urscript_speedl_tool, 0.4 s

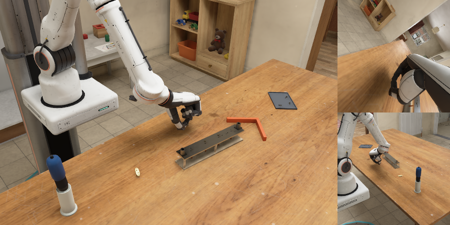R 84 691 962, 33 94 -4, 55 -16 82, 0, tips 24 59 155, 27 74 156, 9 63 91, -14 60 82, -30 59 74. Base. Camera 717, 1 55 84, 100 -1 0

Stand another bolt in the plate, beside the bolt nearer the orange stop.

speedl(in_tool([0.043, 0.005, 0.004, 0.04, 0.46, -0.48]), a=5)
rq_move(254)
set_thumb([0.000, 0.000, 0.000])
set_index([0.000, 0.000, 0.000])
set_middle([0.000, 0.000, 0.000])
set_ring([0.000, 0.000, 0.000])
set_little([0.000, 0.000, 0.000])
set_base([0.000, 0.000, 0.000])
